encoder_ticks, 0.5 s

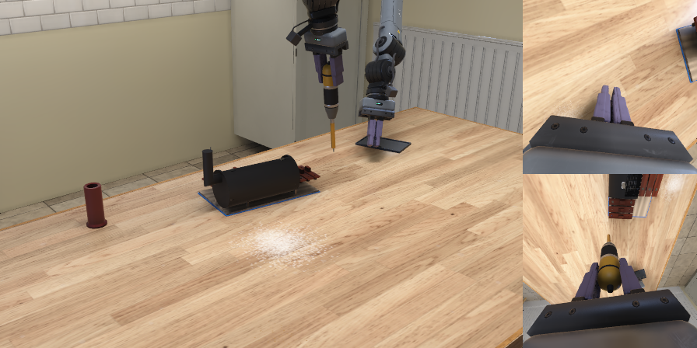R joints 85 37 -115 106 -51 -6 62, 416 -124 300, -1 23 -97, -100 -6 0, 35. L joints 19 38 -75 83 -15 -22 -124, 354 127 62, 28 -39 -88, -62 -77 14, 8. Torso joints 664. Base. Camera 1435 -1183 647, -71 59 -38, 64 77 -1
3013,2467,735,3258,1463,1981,2759,35,2266,2484,1190,2989,1872,1800,636,8,664,0,0,2048

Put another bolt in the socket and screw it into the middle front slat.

2988,2487,702,3275,1438,1906,2790,0,2279,2483,1272,3025,1448,1592,977,9,665,0,0,2048
